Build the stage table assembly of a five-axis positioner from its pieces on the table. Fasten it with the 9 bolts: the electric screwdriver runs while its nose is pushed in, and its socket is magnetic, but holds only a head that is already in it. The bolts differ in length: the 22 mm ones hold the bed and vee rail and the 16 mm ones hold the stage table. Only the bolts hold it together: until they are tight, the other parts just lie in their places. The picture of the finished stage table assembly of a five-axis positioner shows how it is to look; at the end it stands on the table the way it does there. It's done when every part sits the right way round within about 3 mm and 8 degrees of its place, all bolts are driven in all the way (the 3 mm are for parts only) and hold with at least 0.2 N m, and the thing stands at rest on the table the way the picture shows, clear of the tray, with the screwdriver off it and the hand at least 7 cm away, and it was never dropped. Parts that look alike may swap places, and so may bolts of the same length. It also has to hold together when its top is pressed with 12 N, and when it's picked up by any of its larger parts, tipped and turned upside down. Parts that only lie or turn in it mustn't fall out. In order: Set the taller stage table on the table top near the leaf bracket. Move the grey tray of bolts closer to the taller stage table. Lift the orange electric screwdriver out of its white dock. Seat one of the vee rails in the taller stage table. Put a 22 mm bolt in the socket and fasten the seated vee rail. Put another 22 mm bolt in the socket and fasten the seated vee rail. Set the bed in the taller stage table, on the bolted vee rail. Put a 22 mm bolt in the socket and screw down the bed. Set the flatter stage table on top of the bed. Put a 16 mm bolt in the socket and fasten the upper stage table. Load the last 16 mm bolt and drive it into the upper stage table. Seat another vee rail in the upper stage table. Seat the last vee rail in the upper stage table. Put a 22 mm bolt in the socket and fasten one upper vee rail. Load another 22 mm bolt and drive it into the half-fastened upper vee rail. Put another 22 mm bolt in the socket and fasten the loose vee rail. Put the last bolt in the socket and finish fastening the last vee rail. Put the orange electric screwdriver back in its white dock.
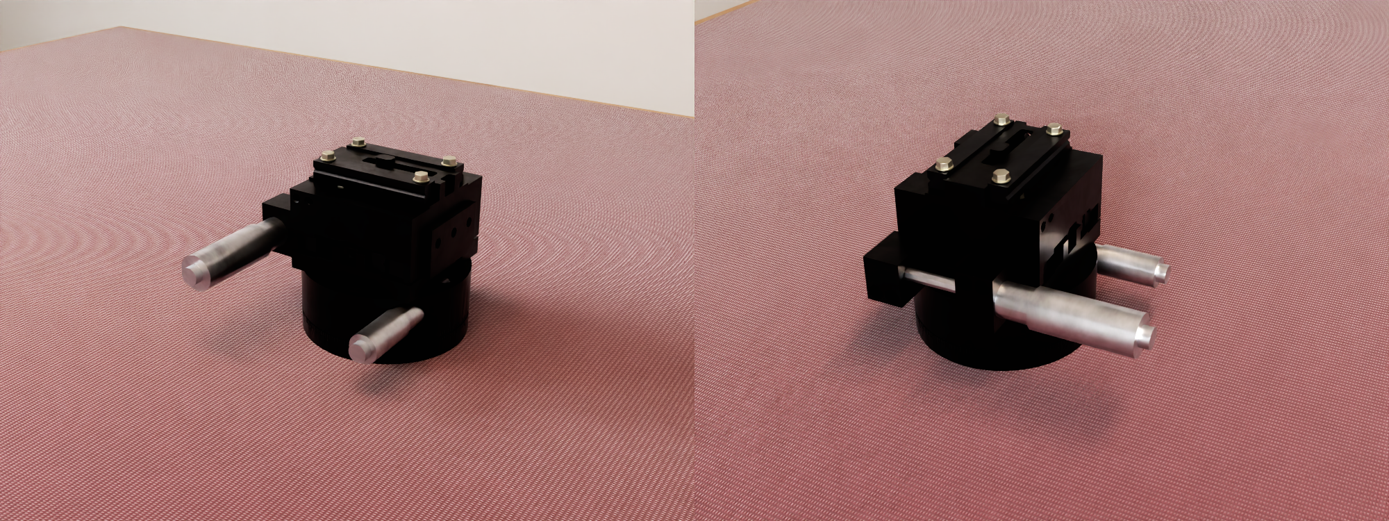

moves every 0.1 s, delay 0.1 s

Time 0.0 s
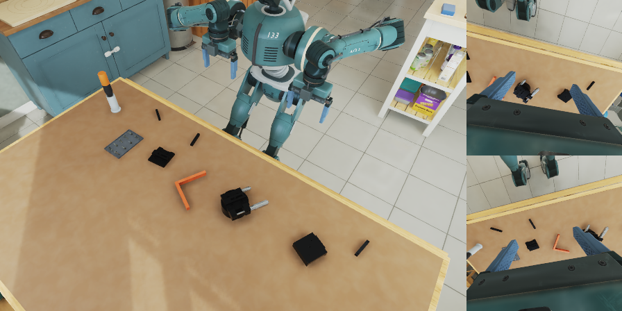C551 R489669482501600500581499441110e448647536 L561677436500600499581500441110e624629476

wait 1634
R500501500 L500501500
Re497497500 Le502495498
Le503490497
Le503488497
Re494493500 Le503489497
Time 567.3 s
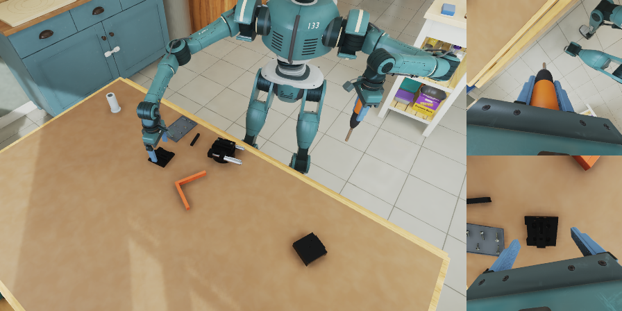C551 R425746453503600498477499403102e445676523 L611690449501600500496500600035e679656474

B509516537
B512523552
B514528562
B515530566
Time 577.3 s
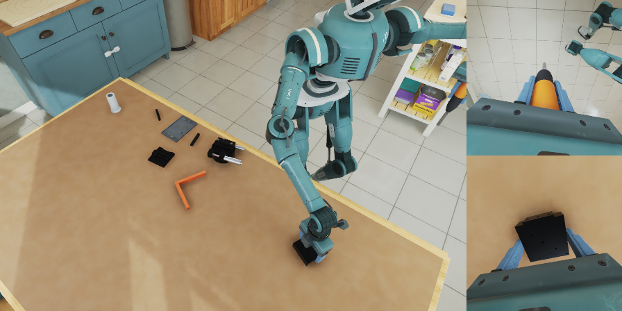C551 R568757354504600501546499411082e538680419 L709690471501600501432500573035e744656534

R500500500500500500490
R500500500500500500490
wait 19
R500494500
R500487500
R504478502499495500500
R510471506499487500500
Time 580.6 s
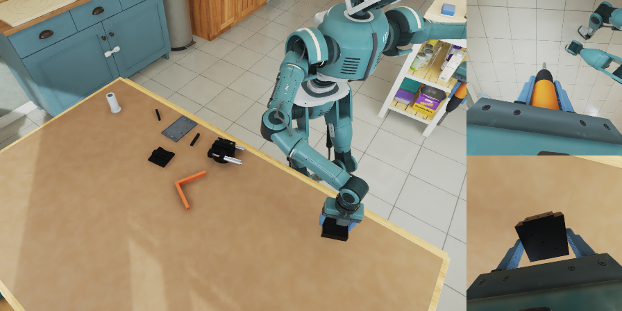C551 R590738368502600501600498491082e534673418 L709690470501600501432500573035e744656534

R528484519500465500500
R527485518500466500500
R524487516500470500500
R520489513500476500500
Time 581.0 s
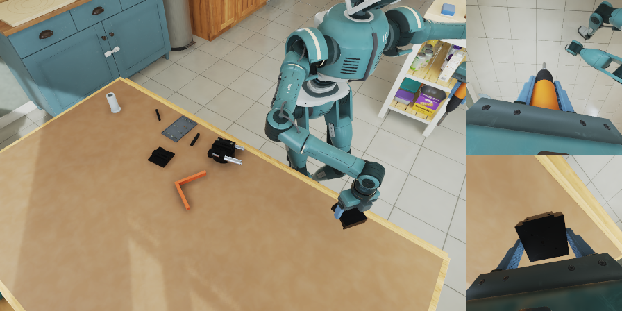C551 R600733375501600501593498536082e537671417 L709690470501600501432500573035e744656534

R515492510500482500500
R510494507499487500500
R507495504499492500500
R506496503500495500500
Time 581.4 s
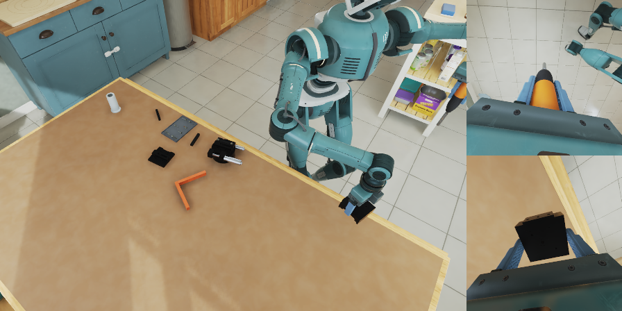C551 R606730379501600501581499558082e540670416 L709690470501600501432500573035e744656534

R504497502500497500500
R502498501500498500500
hold
hold
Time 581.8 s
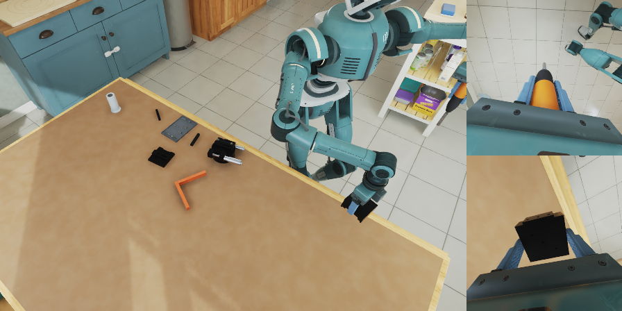C551 R607729380501600501578499562082e541670415 L709690470501600501432500573035e744656534

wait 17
R500498501
hold
hold
hold
hold
hold
hold
hold
hold
hold
hold
hold
hold
hold
hold
hold
B499499498
B496497489
B490492474
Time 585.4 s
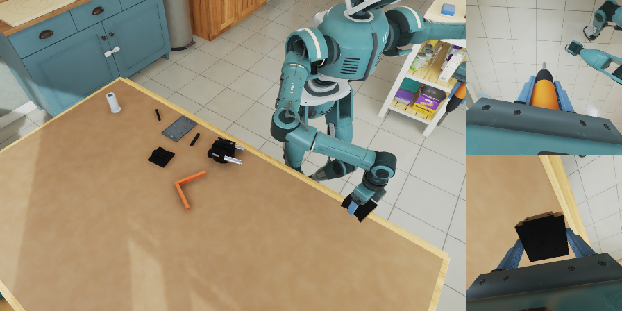C551 R607729380501600501579499562082e541670415 L709690470501600501432500573035e744656534

B483487457
B477483444
B474481436
B473480434
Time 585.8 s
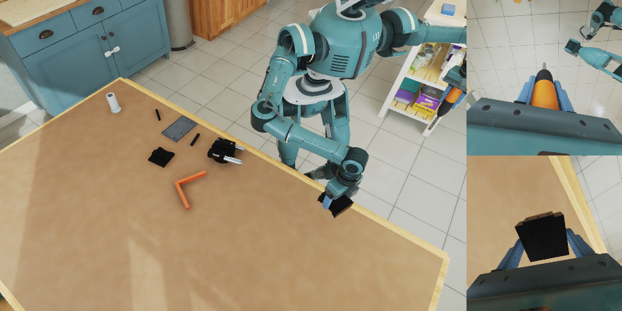C551 R583729385501600501585499552082e522670428 L695690463501600501441500581035e737656522

B475481437
B478484446
R501498500 B484488458
B490492475
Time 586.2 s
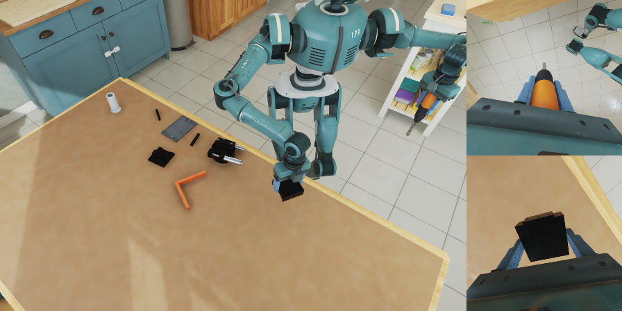C551 R546729400501600500594499535082e494670454 L670690456501600501457500590035e723656505

B496496489
B497495488
B494489473
R498499501500500500500 B489482455
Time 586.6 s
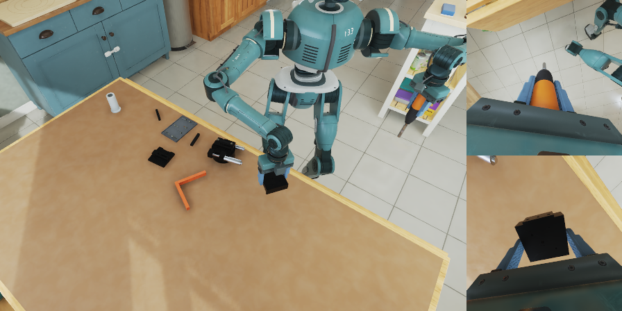C551 R536729406501600501595499530082e486670463 L663690454501600501463500593035e718656501

R496499501 B485476442
B482473436
B482472434
B483474438
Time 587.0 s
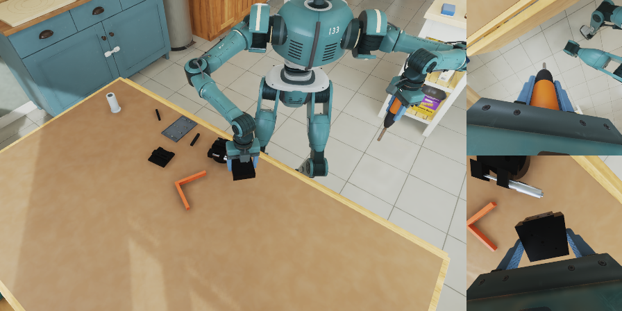C551 R500729425501600500599499512082e460670494 L635690448501600501480500598035e695656482

B486478446
B489483459
B494490476
B498496490
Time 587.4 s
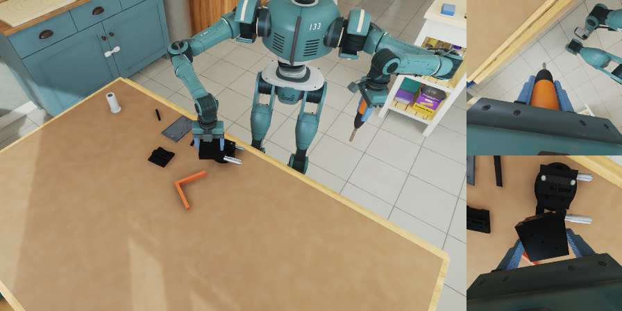C551 R476729444501600500600499498082e449670513 L613690448502600500494500600035e680656475

B499495488
B498487473
B496479456
B494473443
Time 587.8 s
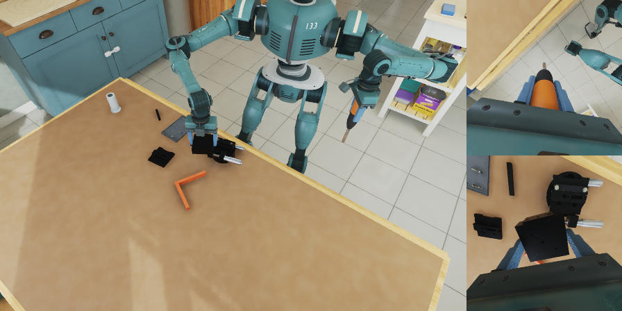C551 R469729450500600501600500493082e444670521 L606690447501600501500499600035e674656471

B493469436
B493468435
B493470438
B494474445
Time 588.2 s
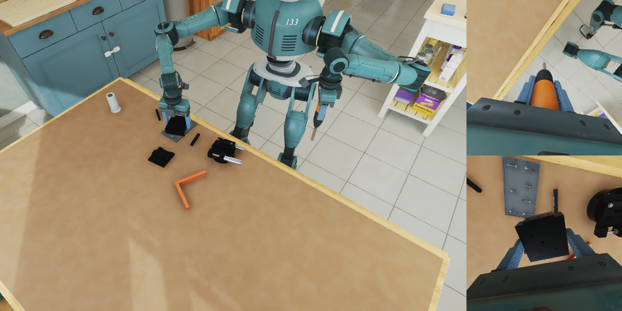C551 R440729478501600500597499474082e429670552 L574690450501600500518500598035e645656460

B496480457
B498488473
B499495488
hold
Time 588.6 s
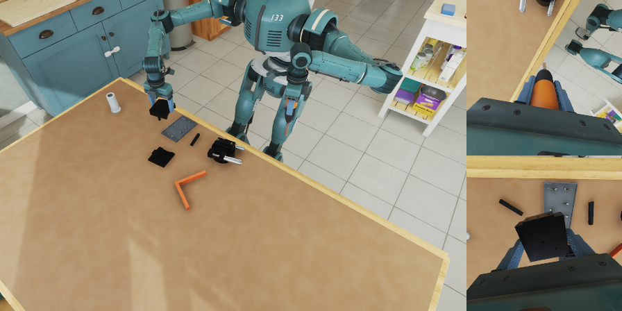C551 R422729501501600500592499461082e422670576 L551690455502600500531500595035e624656455

hold
hold
hold
hold
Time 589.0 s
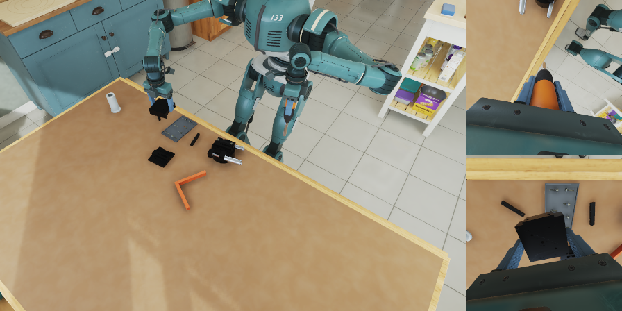C551 R423729501501600500592499461082e422670576 L551690455501600500531500595035e624656455

hold
hold
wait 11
R506499497
R517501490
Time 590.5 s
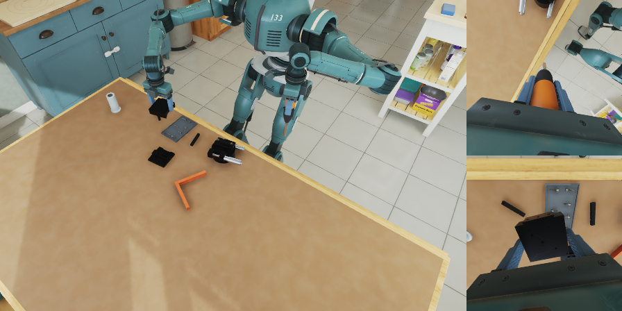C551 R423729501501600500592499461082e422670576 L551690455501600500531500595035e624656455

R530502484
R540502479
R545502477
R547503476
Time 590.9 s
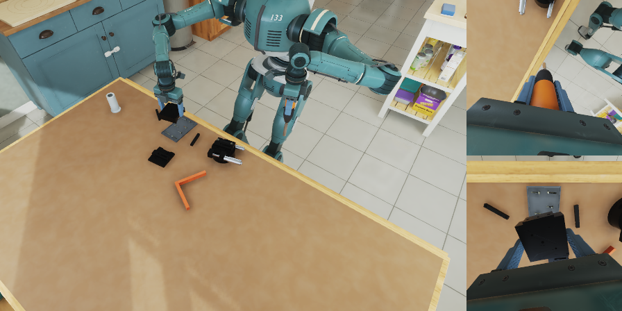C551 R437731494501600500592499461082e425671569 L551690455501600500531500595035e624656455

R547504475
R546504474500499500500
R546503474
R547503474
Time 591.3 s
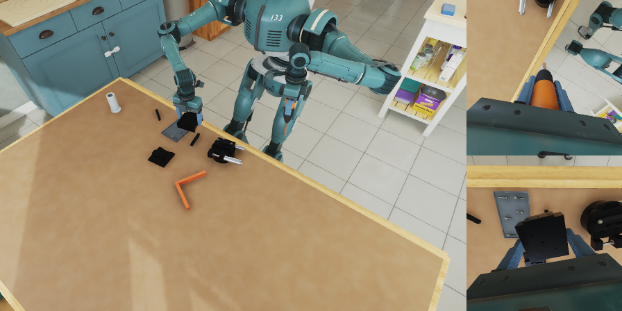C551 R460733481501600500592500462082e434674551 L551690455501600500531500595035e624656455

R547504474
R545504475
R541503477
R535502479
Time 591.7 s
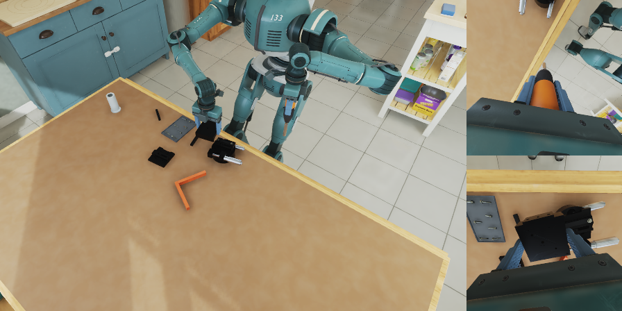C551 R477735471501600501592500462082e444675540 L551690455501600500531500595035e624656455

R528502483
R522501488
R515499492
R510499495
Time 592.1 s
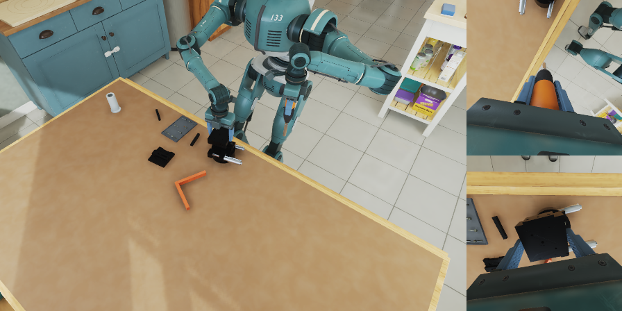C551 R489737465501600500592499462082e455676532 L551690455501600500531500595035e624656455

R506499497
R504499498
hold
hold
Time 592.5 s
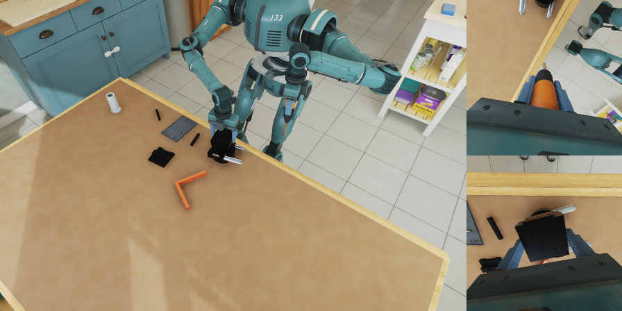C551 R491737463501600500592499462082e458676530 L551690455501600500531500595035e624656455

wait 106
R500499500
R499500498500499500500
R499501497
hold
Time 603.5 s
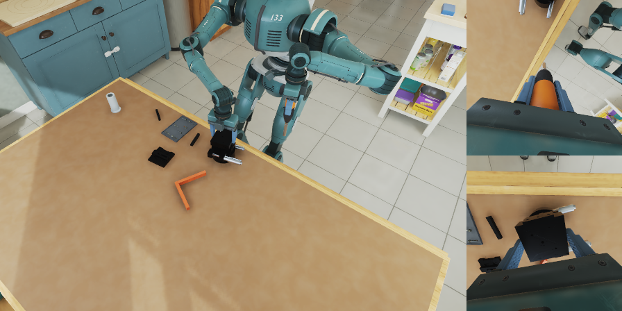C551 R491737463501600500593499463082e458676530 L551690455501600500531500595035e624656455

R500500499499500500500
hold
hold
hold
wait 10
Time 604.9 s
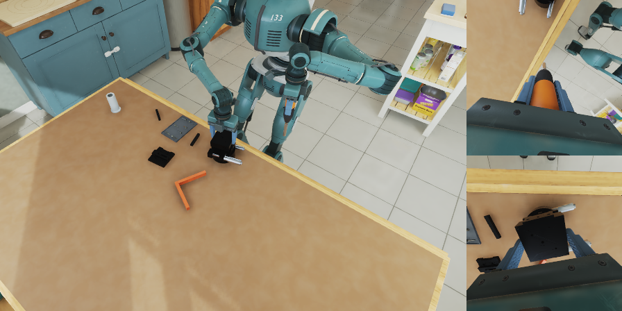C551 R491738462501600499593499463082e458676530 L551690455501600500531500595035e624656455

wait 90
R500501501
R500504501
R500507501
R500507501
R500506501
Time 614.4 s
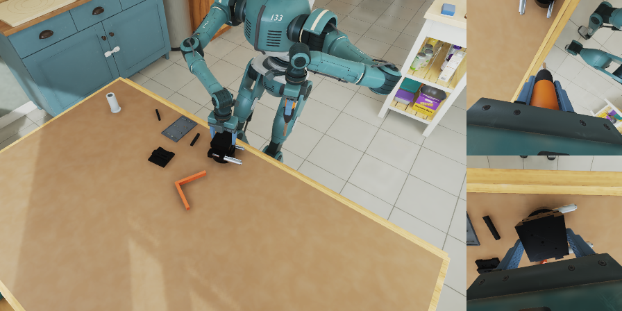C551 R491740463501600500593499463082e458677530 L551690455501600500531500595035e624656455

R500505500
R500504500
R500503500
R500502500
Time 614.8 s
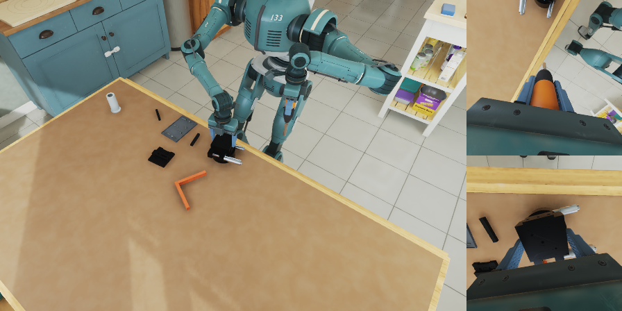C551 R491743463501600500593499463082e459679530 L551690455501600500531500595035e624656455

R500501500
R500502500
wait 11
R500502499
R499503498
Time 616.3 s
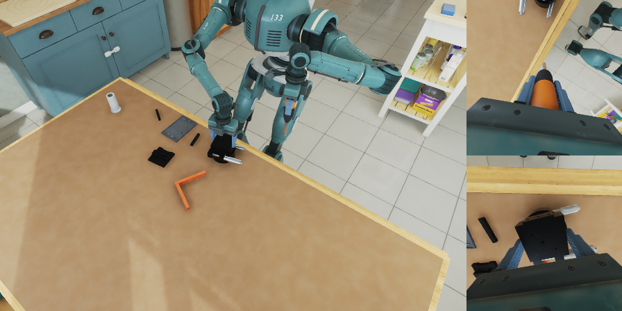C551 R491744462501600500593499463082e459679530 L551690455501600500531500595035e624656455

hold
hold
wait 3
R500501499
R501501499
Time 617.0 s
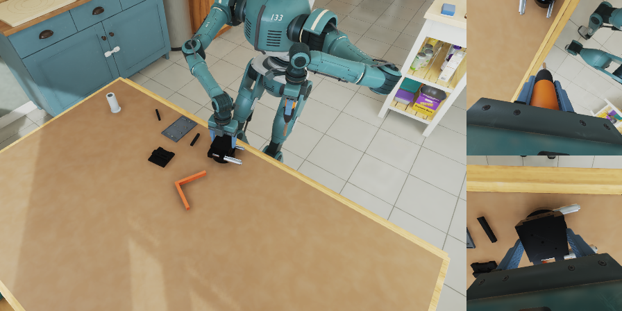C551 R491744462501600500593499463082e460679530 L551690455501600500531500595035e624656455

hold
R500501500
R499501500
hold
hold
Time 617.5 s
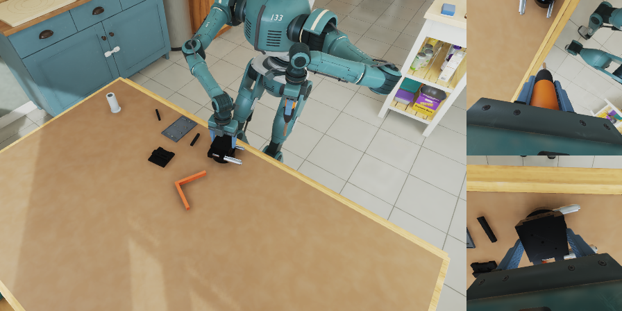C551 R491744462501600499593499463082e460679530 L551690455501600500531500595035e624656455

hold
hold
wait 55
R499502500500500500514
R499502500500500500513
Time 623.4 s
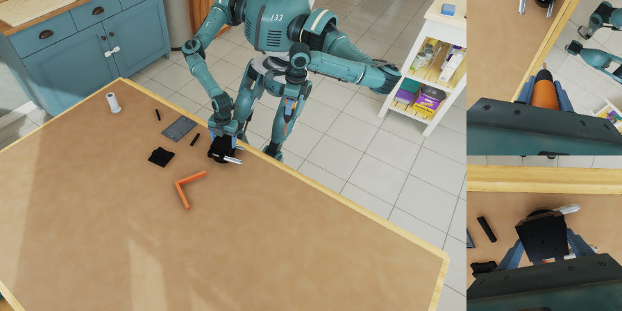C551 R491744462501600499593499463082e460679530 L551690455501600500531500595035e624656455

hold
hold
R501497501
R501489500
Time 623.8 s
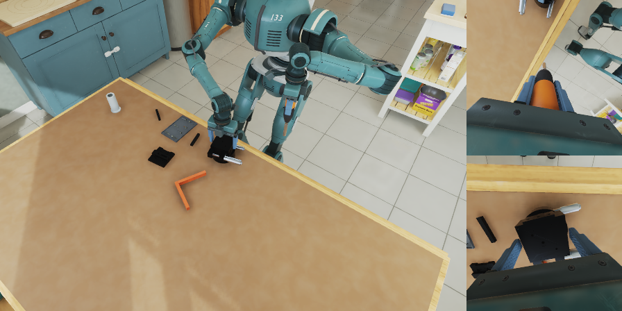C551 R490745462501600499593499463095e460679530 L551690455501600500531500595035e624656455

R500482500500500500497
R499478500500501500507
R494480503500505500490
R486488509500513499500
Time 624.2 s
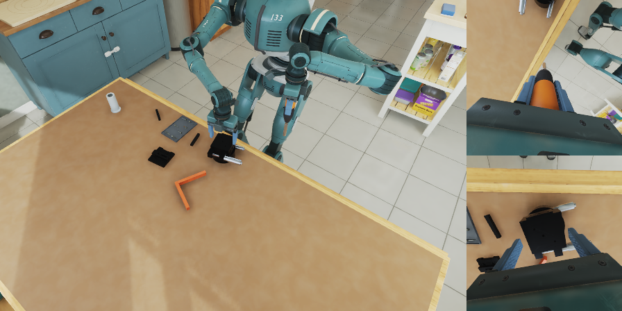C551 R489736462501600499592499460091e457675530 L551690455501600500531500595035e624656455

R476496516500522499481
R467499520500531498500e472507524
R463499522500536498485
R462500524500537498500
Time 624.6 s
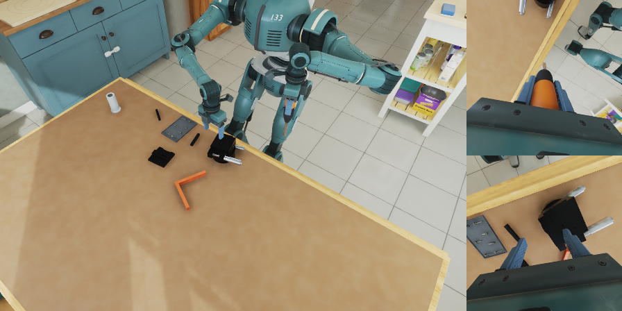C551 R476734470503600498566497425064e445677540 L551690455501600500531500595035e624656455

R462500525500537498481
R461500525501538498500
R461499524501538498481
R461498523501538498500
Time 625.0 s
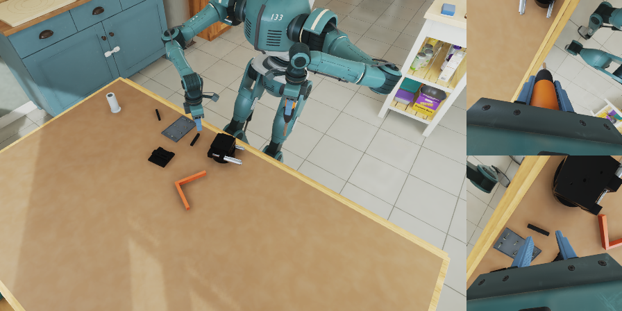C551 R462734480504600497522496403041e436678550 L551690455501600500531500595035e624656455

R461500524501538498485
R460503525501538497500
R463509524501536497488
R468520520501531498500
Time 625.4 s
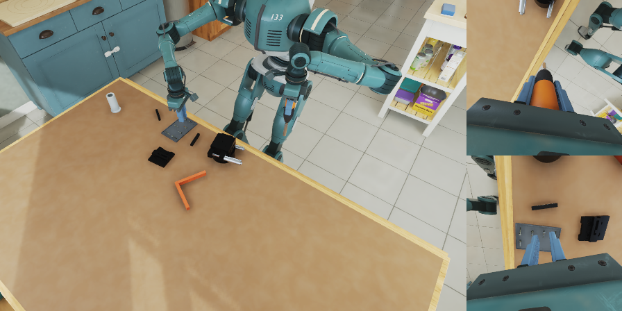C551 R445735490506600495465497406017e429679564 L551690455501600500531500595035e624656455

R476529515501523499496
R487535508501512499500
R496534502500504500500
R500526500
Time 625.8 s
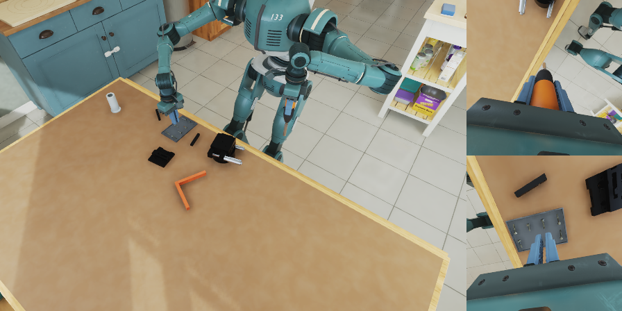C551 R436748495507600495440500420007e427684572 L551690455501600500531500595035e624656455

R500517500
R500511500
R500507500
R500504501
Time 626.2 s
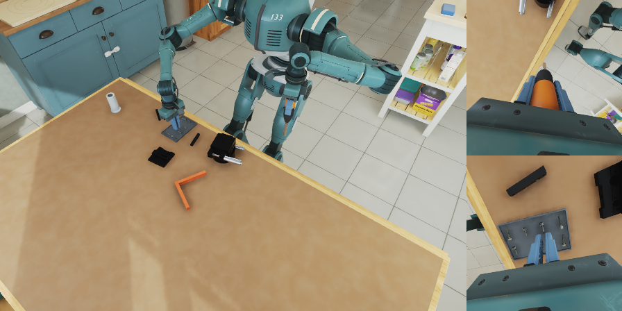C551 R436755495506600494440499420007e429687572 L551690455501600500531500595035e624656455

R500503501
hold
hold
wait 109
R502502499
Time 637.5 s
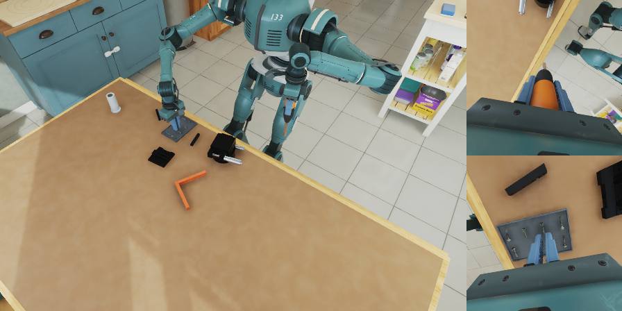C551 R436756495506600494440499420007e429688572 L551690455501600500531500595035e624656455

R504504497
R505506496501501501500
R505507497
R503506498
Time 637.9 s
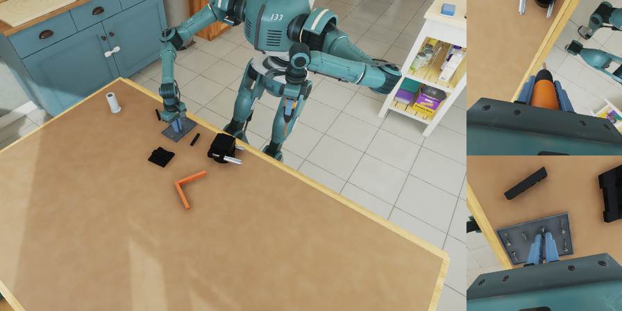C551 R438758494505600495440499420007e430688570 L551690455501600500531500595035e624656455

R501505499
R500503500
R500503500
hold
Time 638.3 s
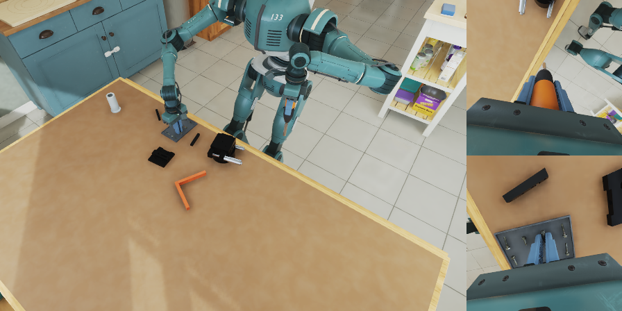C551 R438760494505600495440499420007e431689569 L551690455501600500531500595035e624656455

hold
R500500500500500500493
hold
hold
hold
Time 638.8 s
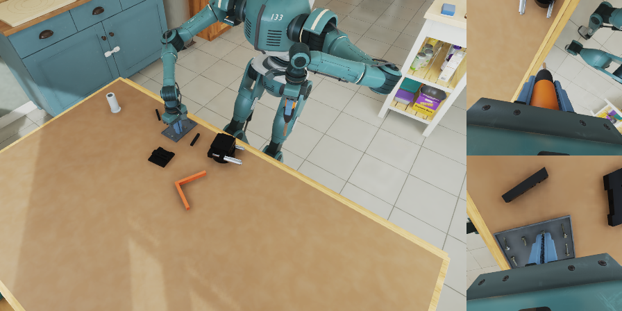C551 R439760494505600495440499420003e431689569 L551690455501600500531500595035e624656455

hold
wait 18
R501497501 L495498502
R501490501 L481497506
R501482499497500497500 L466496510
